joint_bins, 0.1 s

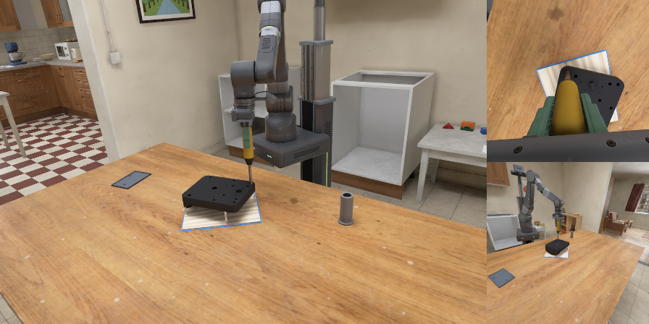R joints -48 28 89 -1 62 -94, 417 294 238, 1 0 -100, 62 78 1, 33. Torso joints 449. Base. Camera 958 1207 630, -45 -80 -40, -85 52 -8

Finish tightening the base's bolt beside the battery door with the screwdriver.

128 129 128 128 127 128 54 128 128 128 128
